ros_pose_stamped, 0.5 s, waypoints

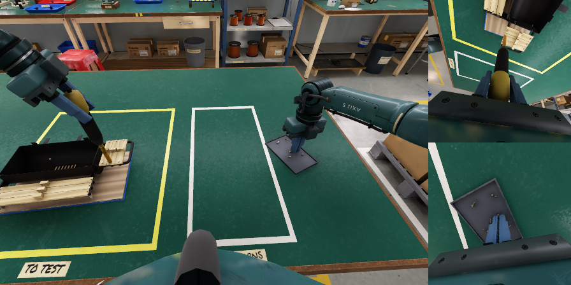R 563 -300 15, -4 0 -100, 21 -98 -1, 2. L 495 256 239, 8 -43 -90, 98 18 0, 35. Base. Camera 110 -5 513, 70 -4 -71, -6 -100 0
right_pose: {position: {x: 0.5630, y: -0.2995, z: 0.0154}, orientation: {x: -0.994, y: -0.106, z: 0.018, w: 0.001}}
right_gripper: {position: 0.0019}
left_pose: {position: {x: 0.4950, y: 0.2563, z: 0.2393}, orientation: {x: 0.626, y: 0.747, z: -0.145, w: 0.172}}
left_gripper: {position: 0.0350}
base: {forward: 0.0000, left: 0.0000, turn_left: 0.000}

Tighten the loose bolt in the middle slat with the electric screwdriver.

right_pose: {position: {x: 0.5635, y: -0.2995, z: 0.0145}, orientation: {x: -0.994, y: -0.106, z: 0.018, w: 0.001}}
right_gripper: {position: 0.0000}
left_pose: {position: {x: 0.4951, y: 0.2563, z: 0.2343}, orientation: {x: 0.626, y: 0.747, z: -0.146, w: 0.170}}
left_gripper: {position: 0.0001}
base: {forward: 0.0000, left: 0.0002, turn_left: 0.000}
